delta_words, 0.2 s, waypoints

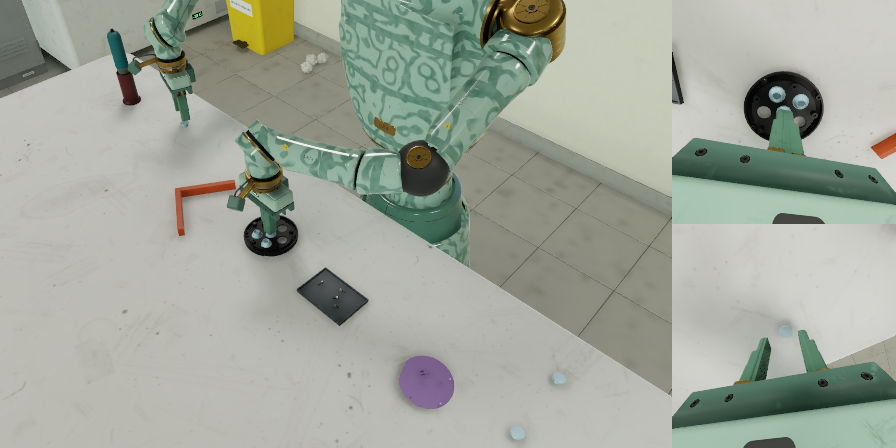R -380 822 1220, 0 100 0, -47 0 88, 40. L -131 841 833, 0 100 1, -69 -1 72, 0. Camera 1630, 0 71 71, 100 0 0

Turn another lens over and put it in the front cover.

R left 1 down 15 away 1 tipaway 0 close 7 L right 1 up 9 tipaway 0
